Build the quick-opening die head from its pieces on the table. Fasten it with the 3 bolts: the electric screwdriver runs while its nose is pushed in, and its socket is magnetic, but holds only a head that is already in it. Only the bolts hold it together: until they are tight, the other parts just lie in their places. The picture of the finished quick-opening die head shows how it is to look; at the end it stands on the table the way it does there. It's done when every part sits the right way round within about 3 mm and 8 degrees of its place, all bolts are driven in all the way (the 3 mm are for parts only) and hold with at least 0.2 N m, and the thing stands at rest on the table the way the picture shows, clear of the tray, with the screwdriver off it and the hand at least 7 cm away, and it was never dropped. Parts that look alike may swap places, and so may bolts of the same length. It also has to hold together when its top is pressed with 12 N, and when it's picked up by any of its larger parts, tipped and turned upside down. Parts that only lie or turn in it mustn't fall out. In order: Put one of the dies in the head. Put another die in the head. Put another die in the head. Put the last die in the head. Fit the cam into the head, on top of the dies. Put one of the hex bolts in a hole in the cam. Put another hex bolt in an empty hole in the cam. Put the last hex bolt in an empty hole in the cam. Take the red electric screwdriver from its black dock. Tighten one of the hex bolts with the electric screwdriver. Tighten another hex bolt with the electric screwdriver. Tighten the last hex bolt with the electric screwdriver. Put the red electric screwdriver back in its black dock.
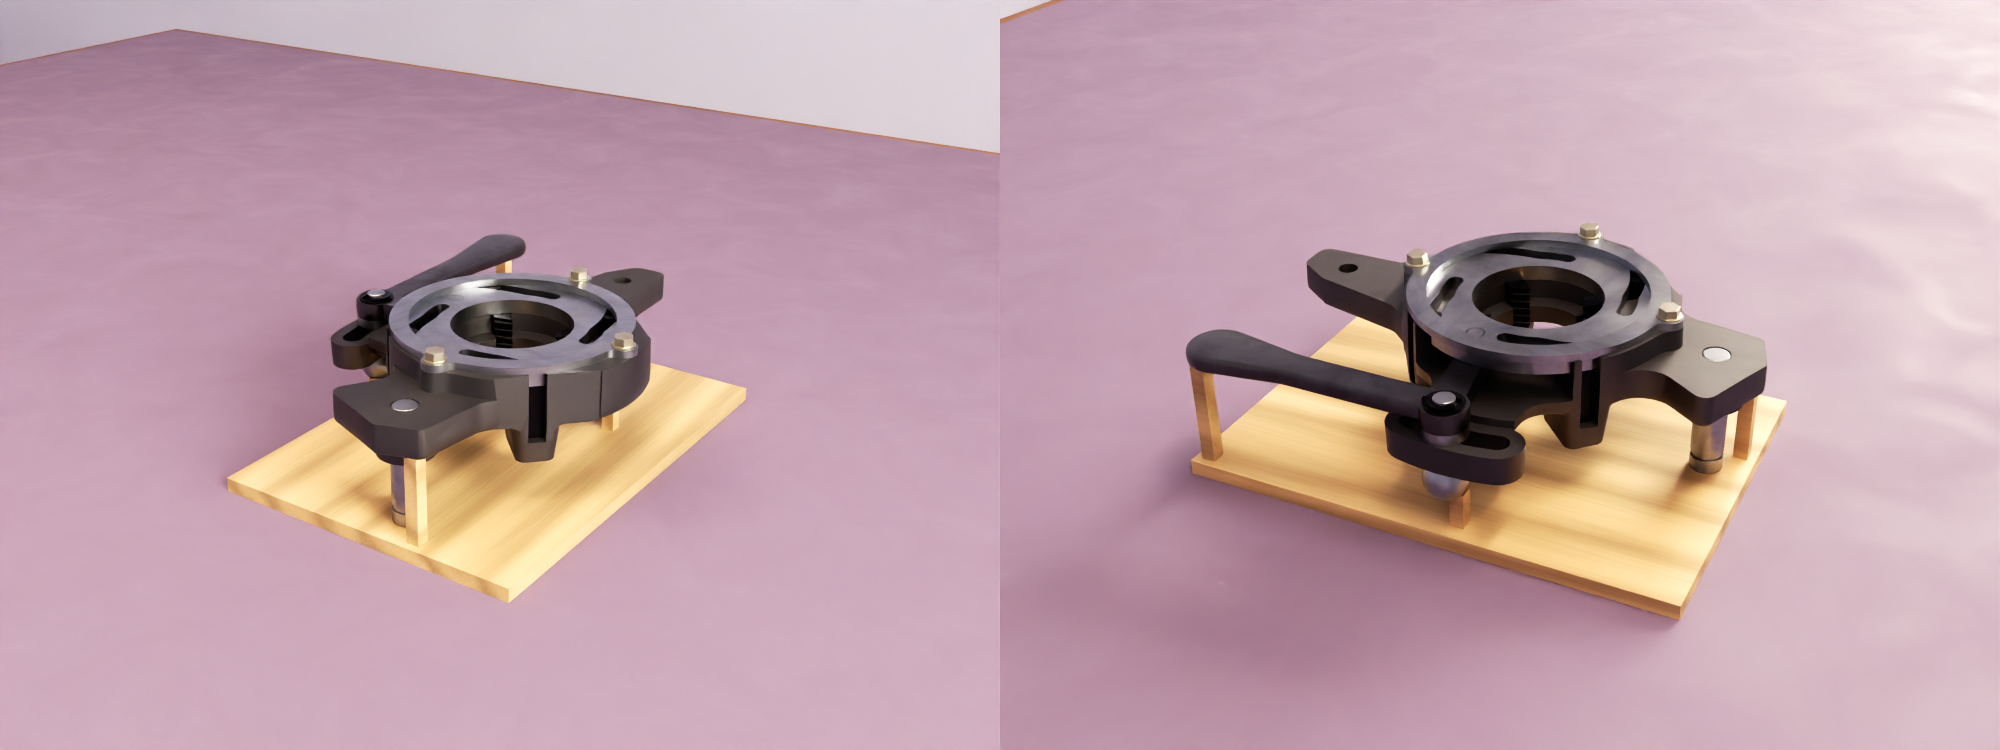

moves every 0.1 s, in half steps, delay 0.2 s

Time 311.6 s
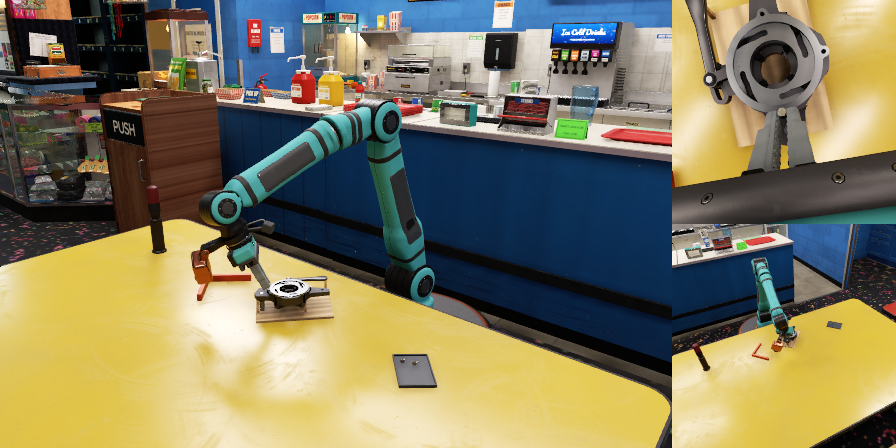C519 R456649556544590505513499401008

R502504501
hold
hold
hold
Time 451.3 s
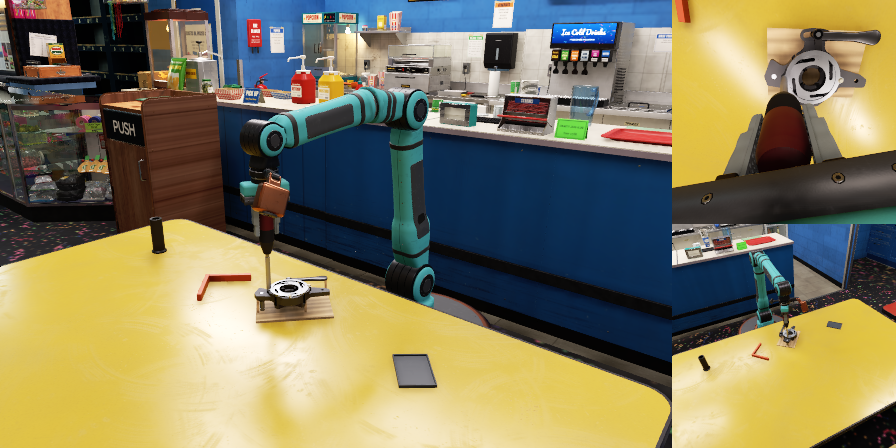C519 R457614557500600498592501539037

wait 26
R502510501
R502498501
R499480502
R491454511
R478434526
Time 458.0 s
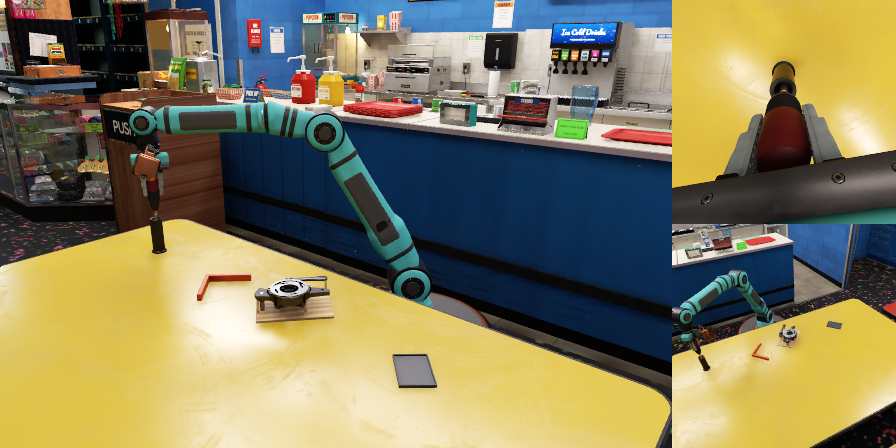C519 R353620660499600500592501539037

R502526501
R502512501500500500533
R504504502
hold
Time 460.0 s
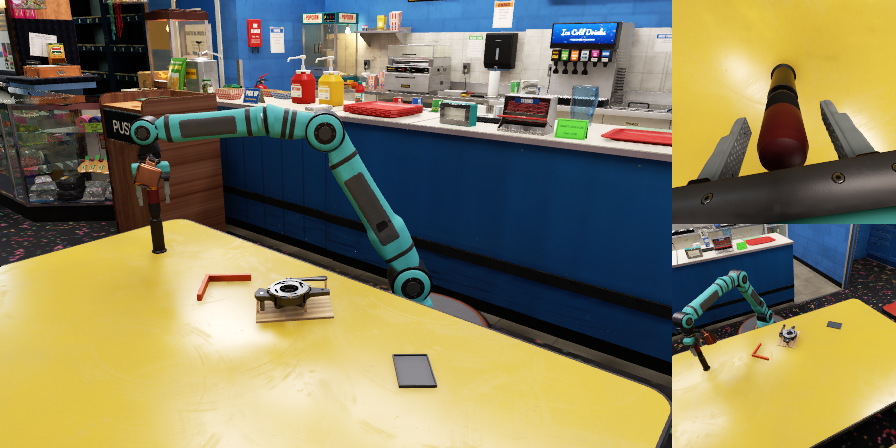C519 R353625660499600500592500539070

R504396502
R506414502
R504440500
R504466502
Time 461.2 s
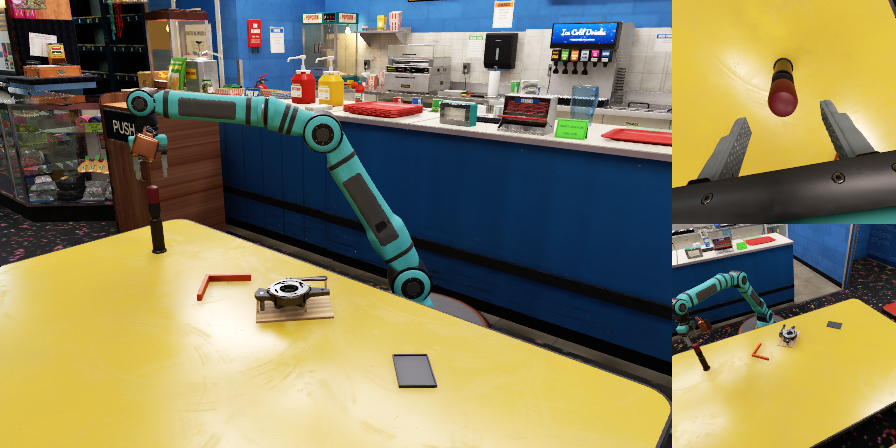C519 R353605660499600500592500539070

hold
hold
hold
hold
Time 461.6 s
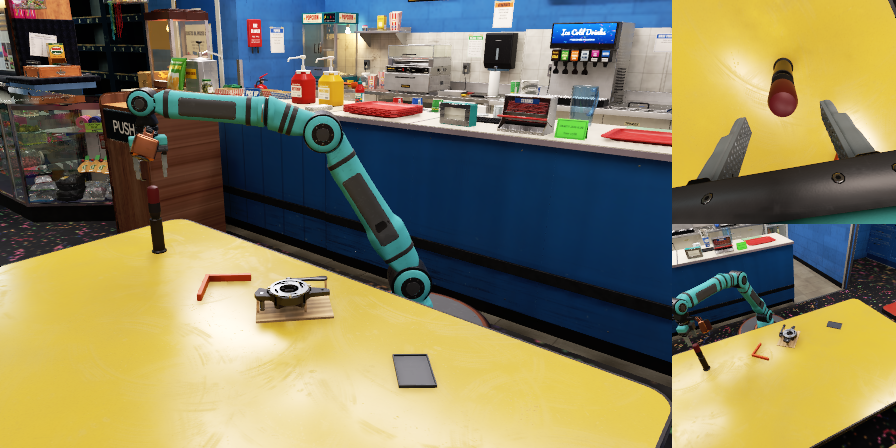C519 R353605660499600500592500539070

done
